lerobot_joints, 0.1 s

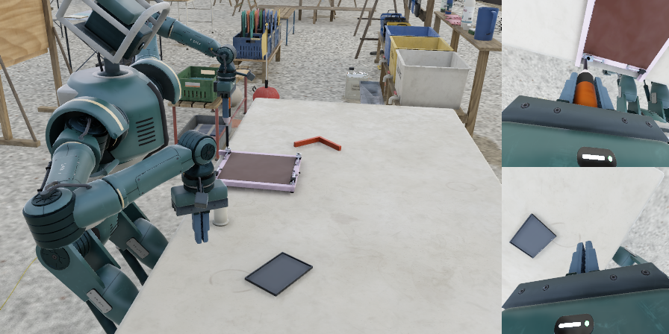R joints 70 76 -61 131 -88 100 -67, 330 -298 153, 1 0 -100, -86 -52 -1, 3. L joints 36 132 -50 125 -65 68 2, 225 484 180, -1 0 -100, 1 -100 0, 30. Torso joints 316. Base. Camera 582 -1207 738, -14 90 -41, 99 16 1
{"right_j1.pos": 69.9, "right_j2.pos": 76.1, "right_j3.pos": -61.4, "right_j4.pos": 131.1, "right_j5.pos": -87.7, "right_j6.pos": 99.8, "right_j7.pos": -67.1, "right_grip.pos": 3, "left_j1.pos": 35.8, "left_j2.pos": 131.6, "left_j3.pos": -50.0, "left_j4.pos": 125.5, "left_j5.pos": -65.1, "left_j6.pos": 67.7, "left_j7.pos": 1.7, "left_grip.pos": 27, "t1.pos": 315.8, "forward.pos": 0.0, "left.pos": 0.0, "turn_left.pos": 0.0}

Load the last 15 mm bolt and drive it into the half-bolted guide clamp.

{"right_j1.pos": 70.1, "right_j2.pos": 76.0, "right_j3.pos": -61.3, "right_j4.pos": 131.1, "right_j5.pos": -87.6, "right_j6.pos": 100.0, "right_j7.pos": -66.9, "right_grip.pos": 6, "left_j1.pos": 34.2, "left_j2.pos": 132.7, "left_j3.pos": -50.5, "left_j4.pos": 125.9, "left_j5.pos": -64.5, "left_j6.pos": 65.2, "left_j7.pos": 0.9, "left_grip.pos": 0, "t1.pos": 315.3, "forward.pos": 0.0, "left.pos": 0.0, "turn_left.pos": 0.0}
